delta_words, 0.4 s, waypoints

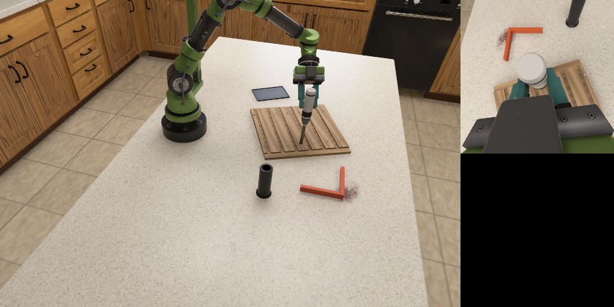R 261 594 930, -2 70 -71, -100 0 3, 32. Camera 772, 1 66 75, 100 -1 0

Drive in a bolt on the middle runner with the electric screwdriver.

R up 8 away 1 ccw 2 close 9
